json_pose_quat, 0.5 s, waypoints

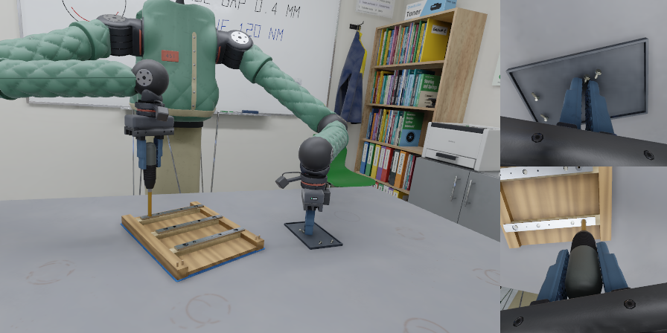R 652 -132 172, 1 -1 -100, 50 -87 1, 31. L 784 273 18, 0 3 -100, -90 43 1, 7. Camera 1452 -152 362, -91 33 -23, 33 94 7
{"right": {"position": [0.652, -0.132, 0.172], "rotation": [0.003, 0.966, 0.259, 0.002], "gripper": 0.031}, "left": {"position": [0.784, 0.273, 0.018], "rotation": [0.009, -0.535, 0.845, 0.012], "gripper": 0.007}}

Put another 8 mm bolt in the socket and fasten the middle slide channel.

{"right": {"position": [0.651, -0.132, 0.168], "rotation": [0.002, 0.966, 0.260, 0.002], "gripper": 0.000}, "left": {"position": [0.783, 0.273, 0.014], "rotation": [0.012, -0.534, 0.845, 0.012], "gripper": 0.010}}
